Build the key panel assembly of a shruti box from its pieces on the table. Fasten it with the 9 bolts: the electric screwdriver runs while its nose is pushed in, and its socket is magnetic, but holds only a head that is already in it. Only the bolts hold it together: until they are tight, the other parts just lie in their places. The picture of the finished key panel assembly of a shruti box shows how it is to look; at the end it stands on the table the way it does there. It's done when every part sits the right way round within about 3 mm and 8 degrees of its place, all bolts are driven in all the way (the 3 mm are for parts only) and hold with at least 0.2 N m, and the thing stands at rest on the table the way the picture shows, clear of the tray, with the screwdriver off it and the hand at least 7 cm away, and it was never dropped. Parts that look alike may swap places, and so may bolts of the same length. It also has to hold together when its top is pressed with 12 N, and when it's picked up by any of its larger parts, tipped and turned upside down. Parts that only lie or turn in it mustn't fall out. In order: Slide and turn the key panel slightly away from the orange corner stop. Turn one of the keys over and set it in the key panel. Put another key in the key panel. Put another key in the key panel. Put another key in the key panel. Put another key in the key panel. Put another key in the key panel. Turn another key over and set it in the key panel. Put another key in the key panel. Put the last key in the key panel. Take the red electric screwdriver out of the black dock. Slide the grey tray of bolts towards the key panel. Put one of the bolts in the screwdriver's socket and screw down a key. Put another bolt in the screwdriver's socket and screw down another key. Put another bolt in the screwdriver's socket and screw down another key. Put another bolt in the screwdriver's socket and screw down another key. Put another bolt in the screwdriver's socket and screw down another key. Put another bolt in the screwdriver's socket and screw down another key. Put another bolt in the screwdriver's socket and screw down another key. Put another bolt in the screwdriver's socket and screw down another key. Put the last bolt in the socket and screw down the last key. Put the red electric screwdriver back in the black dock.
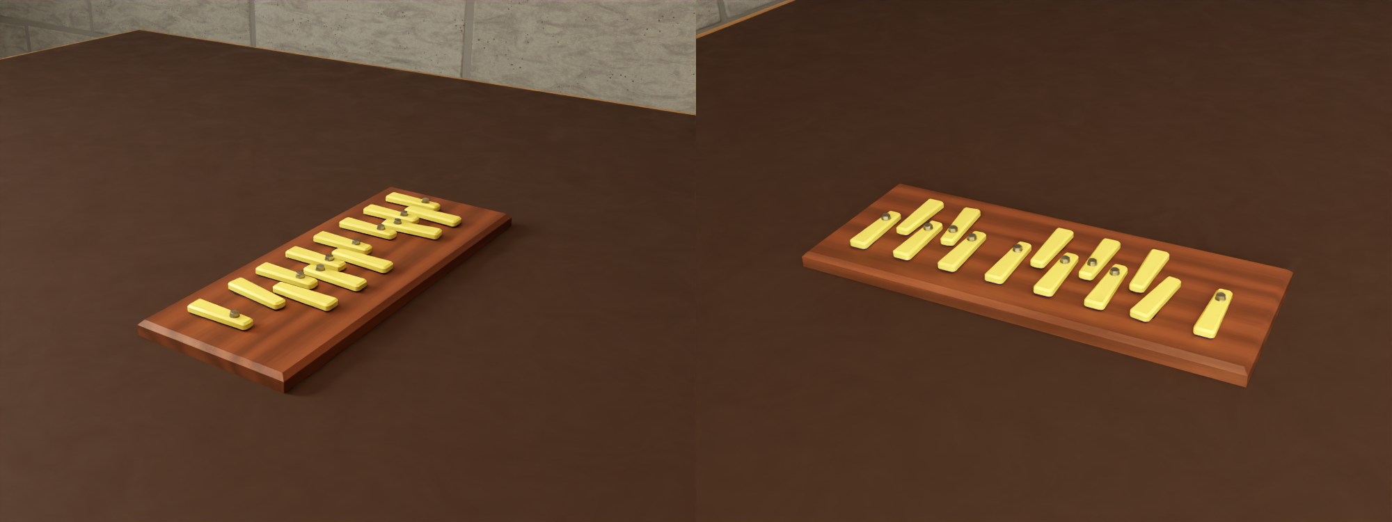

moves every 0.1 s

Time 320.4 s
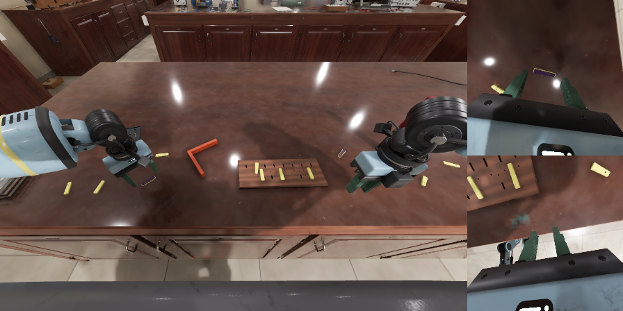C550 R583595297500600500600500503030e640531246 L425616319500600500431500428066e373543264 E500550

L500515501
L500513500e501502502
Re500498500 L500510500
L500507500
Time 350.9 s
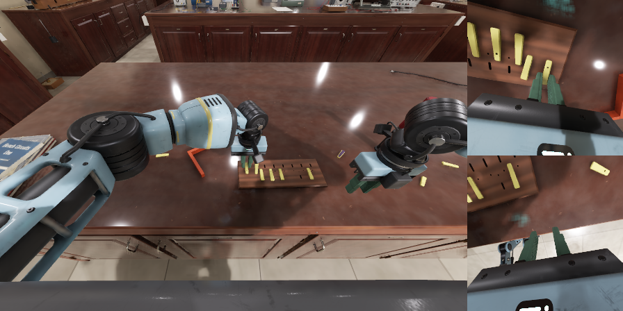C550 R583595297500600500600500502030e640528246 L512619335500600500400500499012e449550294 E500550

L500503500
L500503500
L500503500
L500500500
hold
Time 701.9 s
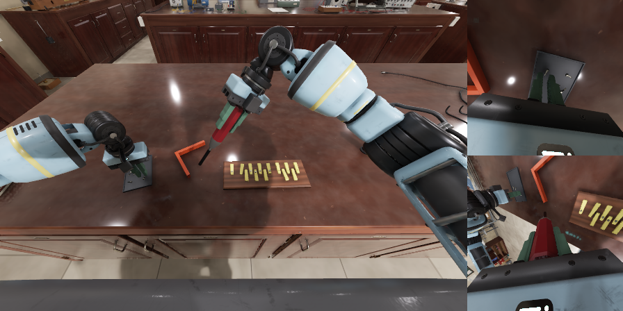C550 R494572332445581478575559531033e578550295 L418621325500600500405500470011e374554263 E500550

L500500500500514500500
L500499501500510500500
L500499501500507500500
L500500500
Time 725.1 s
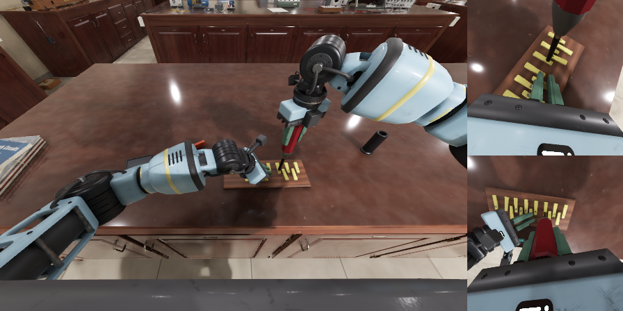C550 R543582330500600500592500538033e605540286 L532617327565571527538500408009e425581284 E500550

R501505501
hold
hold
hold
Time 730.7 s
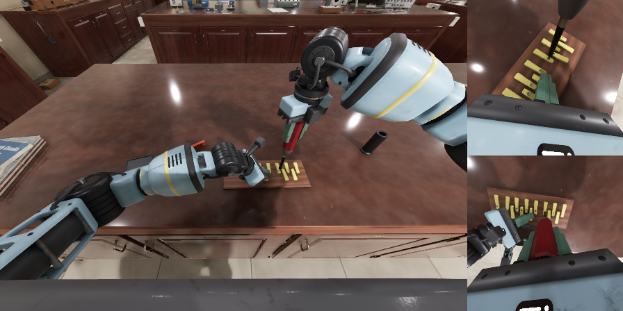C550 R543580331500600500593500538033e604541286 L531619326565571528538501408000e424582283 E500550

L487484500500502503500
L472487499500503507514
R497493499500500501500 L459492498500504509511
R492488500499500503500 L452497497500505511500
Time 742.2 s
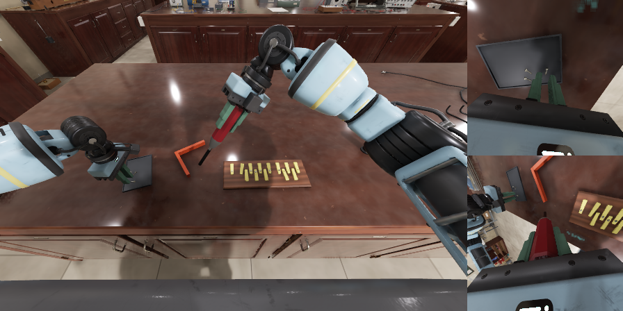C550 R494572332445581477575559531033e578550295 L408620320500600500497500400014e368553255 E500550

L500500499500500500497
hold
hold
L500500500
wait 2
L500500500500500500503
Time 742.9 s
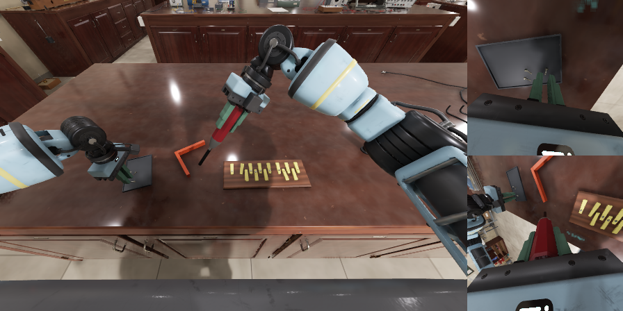C550 R494572332445581477575559531033e578550295 L408620319500600500497500400011e368553255 E500550

hold
L500500500500500500497
hold
hold
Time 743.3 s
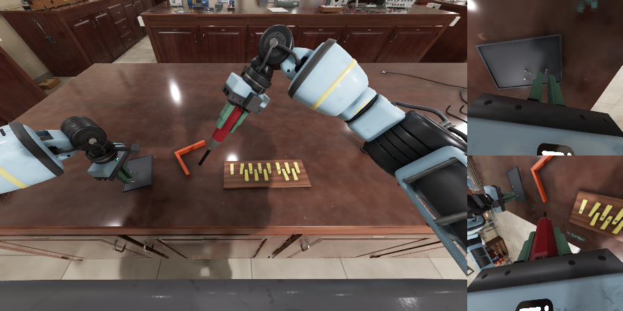C550 R494572332445581477575559531033e578550295 L408620319500600500497500400012e368553255 E500550

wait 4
L500500500500500500503
hold
L500500500500500500497
hold
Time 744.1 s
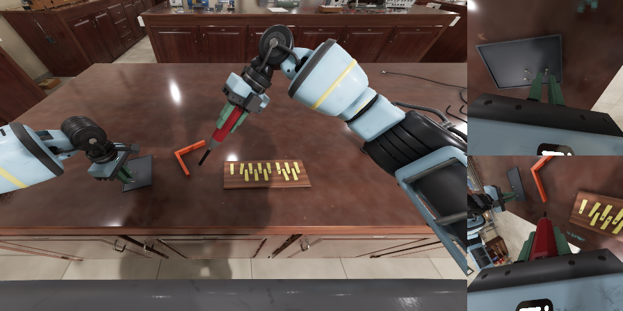C550 R494572332445581477575559531033e578550295 L408620320500600500497500400012e368553255 E500550

hold
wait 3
L500500499500500500503
hold
L500500500500500500497
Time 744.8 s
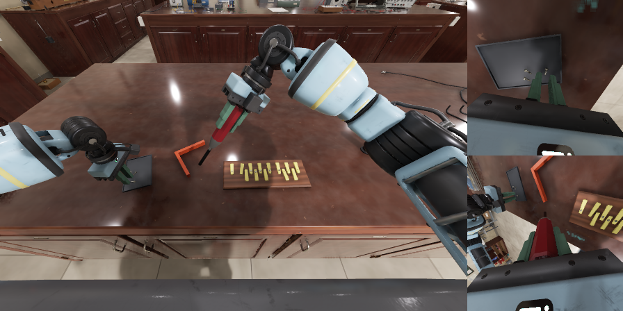C550 R494572332445581477575559531033e578550295 L408620319500600500497500400015e368553255 E500550

hold
hold
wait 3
L500500500500500500503
L500500500500499500500
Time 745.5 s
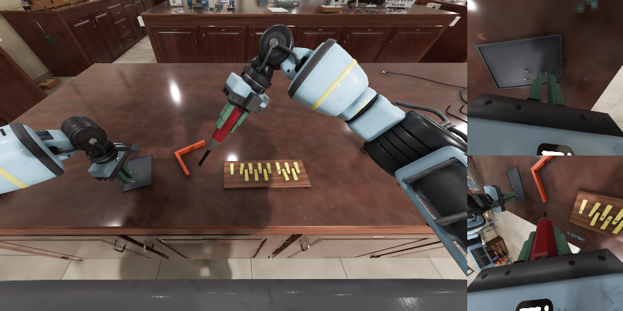C550 R494572332445581477575559531033e578550295 L408620320500600500497500400015e368553255 E500550

L501502499500496500495
L501504499500494500500
L501506499500496500500
L501506500
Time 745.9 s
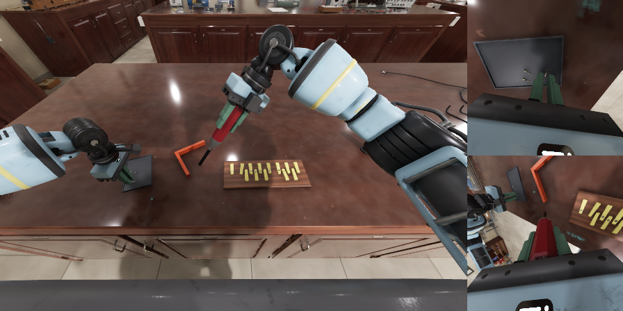C550 R494572332445581477575559531033e578550295 L408621319500600500503500400010e368554255 E500550

L500505500
L500504500
L500503500
L500503500
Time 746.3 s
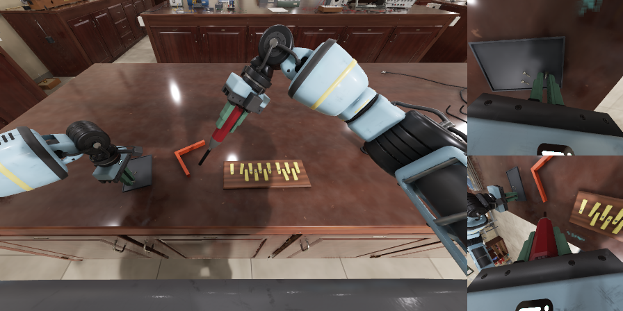C550 R494572332445581477575559531033e578550295 L408624319500600500503500400010e368555255 E500550

L500503499
L500500500
hold
hold
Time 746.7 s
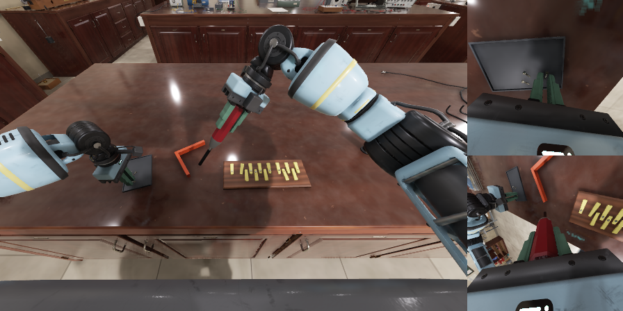C550 R494572332445581477575559531033e578550295 L408624319500600500503500400010e368555255 E500550

hold
hold
hold
L500500499500500500490
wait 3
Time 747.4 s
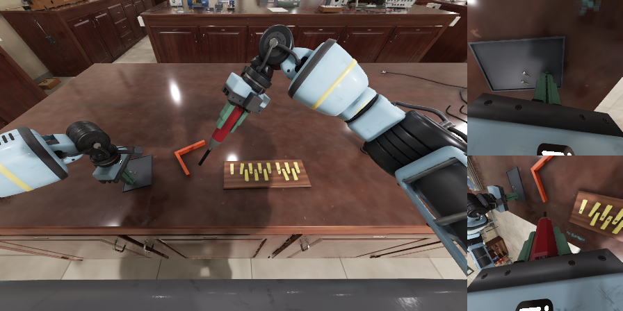C550 R494572332445581477575559531033e578550295 L408624319500600500503500400002e368555255 E500550

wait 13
L500498500
L500491500
L503484500501499499500
L514480501502497495500
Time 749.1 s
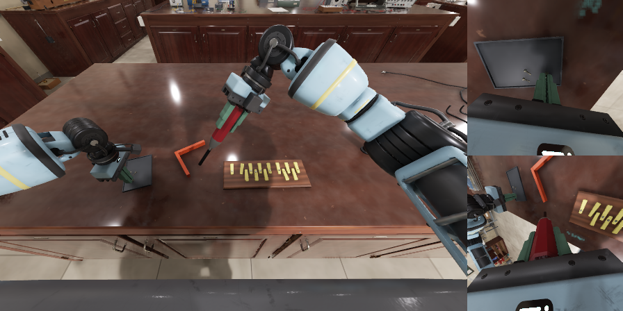C550 R494572332445581477575559531033e578550295 L408621319500600500503500400002e368554255 E500550

L527481501503495491500
L541487501505493485500
L551493501506492481500
L553495502506491480500
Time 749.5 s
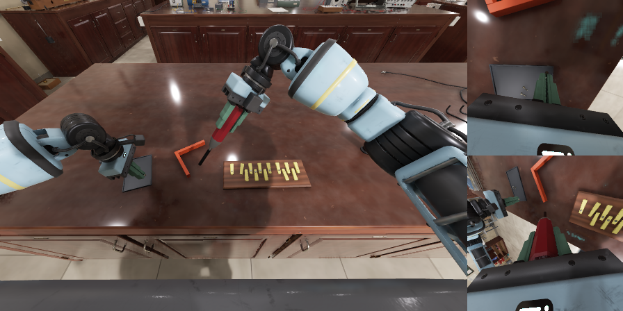C550 R494572332445581477575559531033e578550295 L425614320520598508514505401002e368554254 E500550

L552495502505491480500
L550496501504492481500e502507501
L547497500504493482500
L542497501503494483500
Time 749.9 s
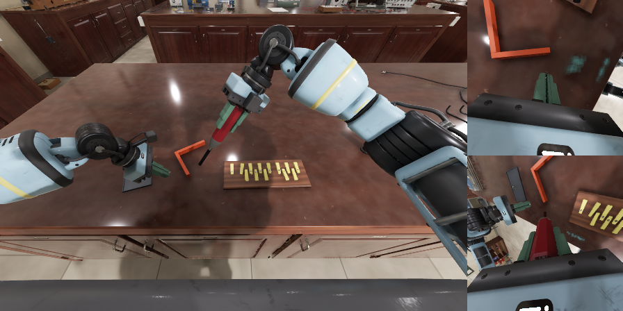C550 R494572332445581477575559531033e578550295 L446613321544588518527506404002e369558255 E500550

L538497501502494484500
L534496501502495486500
L531495501502496488500
L526495501501497491500
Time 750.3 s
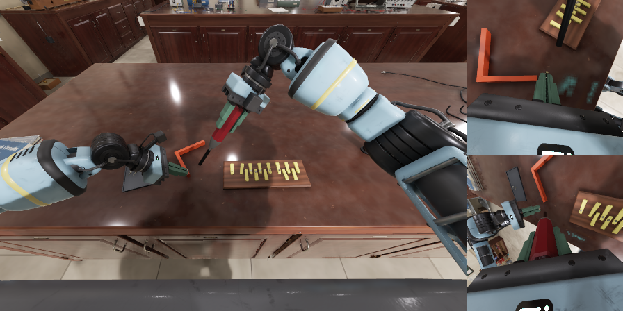C550 R494572332445581477575559531033e578550295 L462611321560576524536502407002e371563257 E500550

L522495501501497492500
L516493502501498495500
L512492501500499497500
L508493502
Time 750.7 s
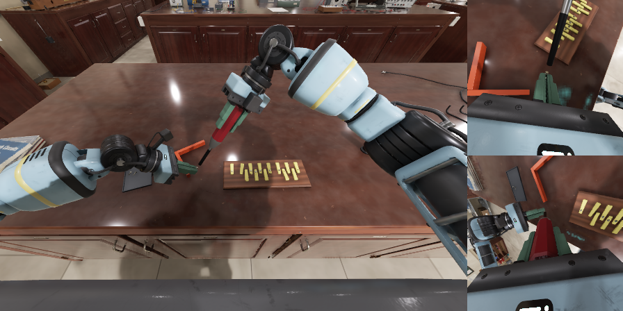C550 R494572332445581477575559531033e578550295 L469609322565571527538500408002e374565259 E500550

L504494502
L501496501
hold
hold
hold
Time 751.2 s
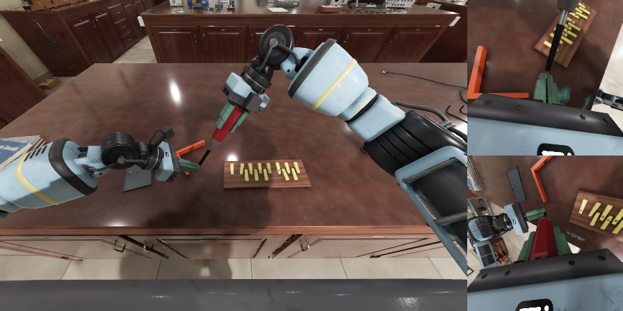C550 R494572332445581477575559531033e578550295 L470607323565571527538500408002e374565260 E500550

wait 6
L500499500
L502498500
L504496501
L504495501
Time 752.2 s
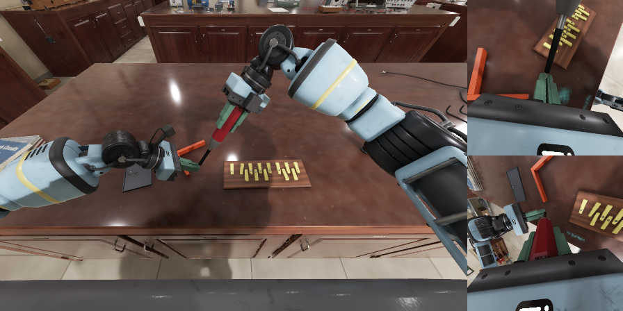C550 R494572332445581477575559531033e578550295 L471606323565571527539500408002e375565260 E500550

L504494502
L505493502
L505493502
hold
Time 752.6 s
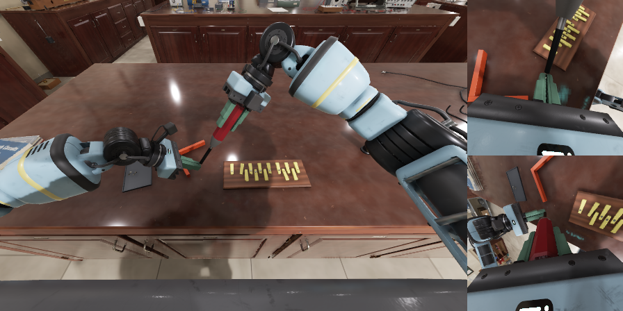C550 R494571332446581477575559531033e578549295 L472604323564572526539499408002e376565262 E500550

hold
L503496501
hold
L504495501
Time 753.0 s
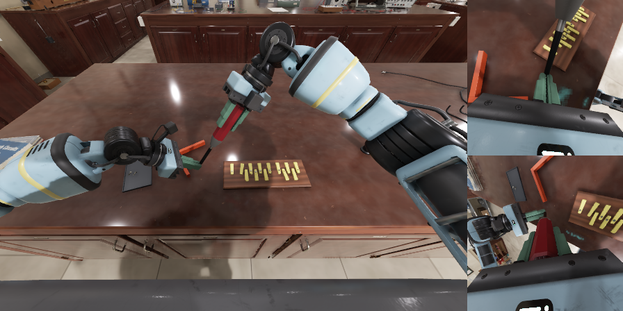C550 R494571332446581477575559531033e579549295 L472604323564572526539499408001e376565262 E500550

hold
L503495501
L503495501
hold
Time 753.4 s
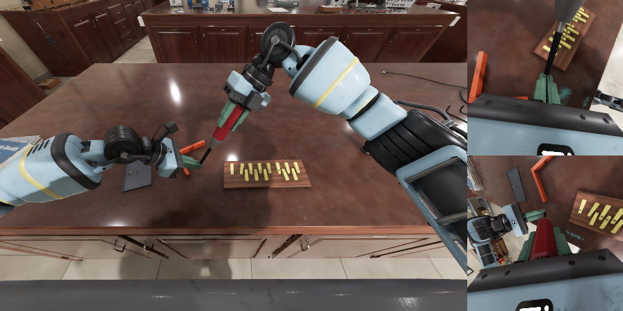C550 R495571332446581477575559531033e579549295 L473604324564572526539499408002e376565262 E500550

L503495501
hold
hold
Le507525494
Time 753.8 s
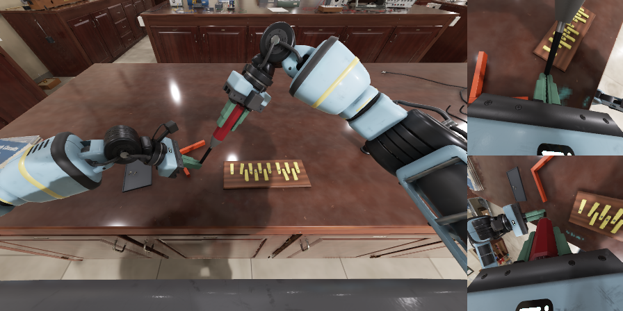C550 R495571332446581477575559531033e579549295 L473604324564572526539499408002e376565262 E500550

hold
hold
hold
L504497501501500499515
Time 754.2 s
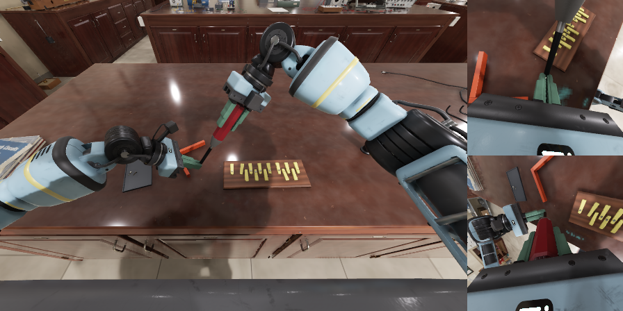C550 R495571332446581477575559531033e579549295 L473604324564572526539499408002e378571261 E500550

L503497501502500499508
L503496500501501498500
R499501499
R502498500 L501502499
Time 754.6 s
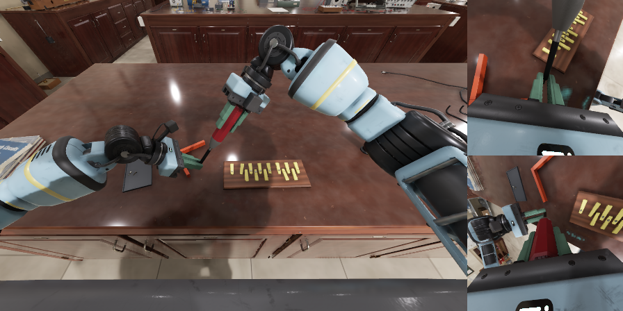C550 R494572332445581477575559531033e578550295 L473603324565571526538500408010e378571261 E500550

R507494501500500499500 L500507498
R515491501501500497500 L505511497
R526492500503500494500 L518512498
R538495499504500490500 L534510498
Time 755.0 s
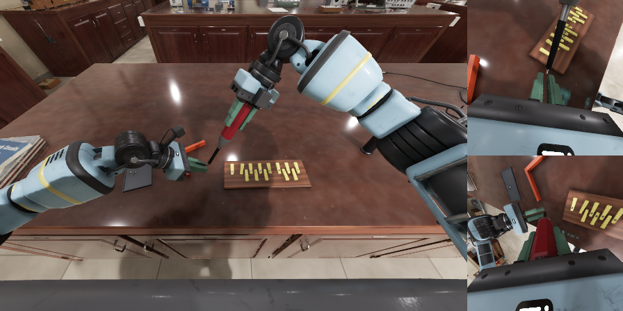C550 R500570332450584479577555532033e582547294 L477606323565571527538500407009e380574262 E500550

R546500498506500486500 L545506499
R549501497507500484500 L550504500
R548502496506500485500 L552505500e539511524
R546501496505500486500 L552505500
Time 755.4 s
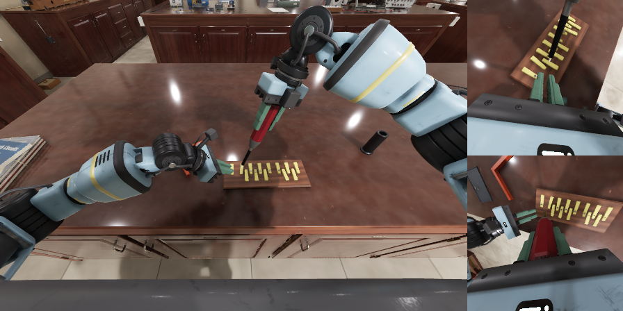C550 R520570331469594488587533536033e594543291 L498609323565571526538499407009e395579272 E500550

R543501497505500486500 L552504500
R539500497505500487500 L549503499
R534500497505500489500e518488491 L544503499
R530501498504500490500e517485491 L540503500
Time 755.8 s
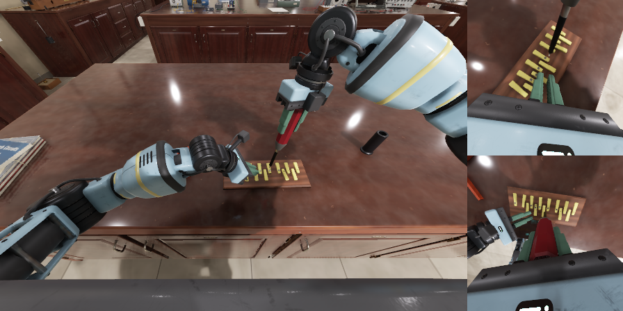C550 R539572330490599496592511538033e602539287 L521611323565571526538500407009e413583279 E500550

R526502499503500491500 L536503500
R521505499503500493500 L531505500e528501506
R514506499502500496500 L527505501
R509510499501500498500 L521508500
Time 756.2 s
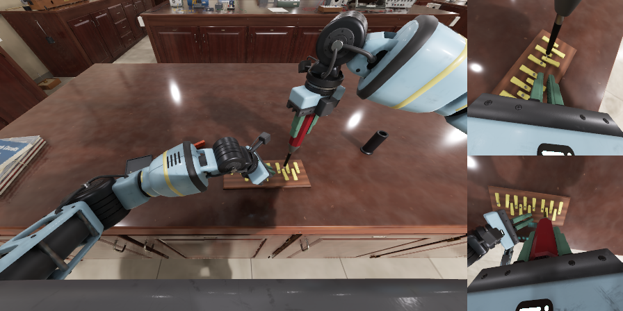C550 R546574330498600500593502538033e607536284 L533613324565571527538500407009e426584282 E500550

R504510500 L513512499
R500506500500500499500 L506512500
L502511499
L500507499
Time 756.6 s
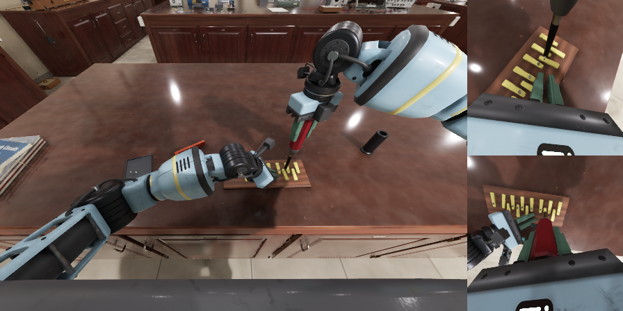C550 R547577329500600500592500538033e608538284 L537618323565571527538500407009e430586281 E500550

L500503500
hold
hold
hold
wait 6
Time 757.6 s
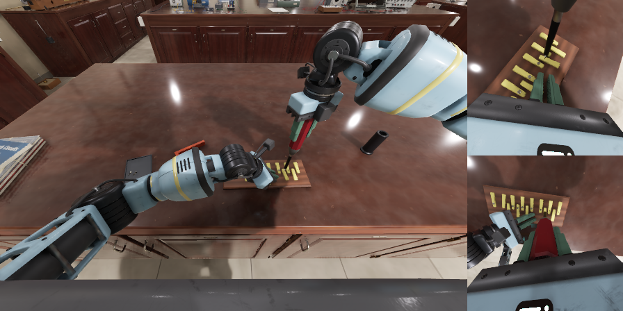C550 R547577329500600500593500538033e608538284 L537618323565571527538500407009e430586281 E500550

hold
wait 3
R500499500
R500500500
R500501500
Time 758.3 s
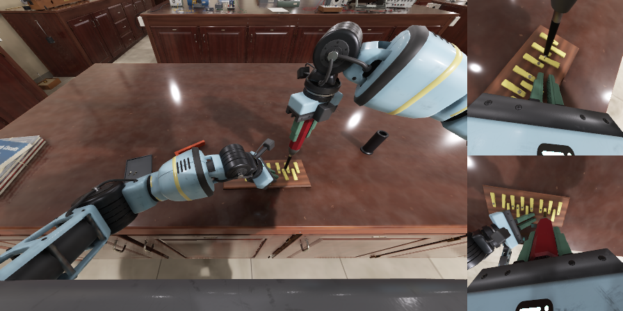C550 R547578329500600500593500538033e608538284 L537618324565571527538500407009e430586281 E500550

R500501500
R500501500
hold
R500500500
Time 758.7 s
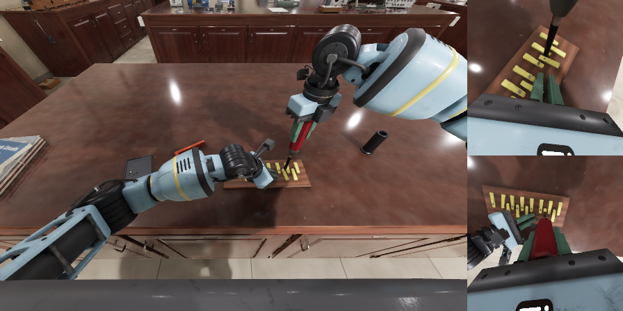C550 R547578329500600500592500538033e608538284 L537618323565571527538500407009e430586281 E500550

hold
R500500500
R500500500
R500500499
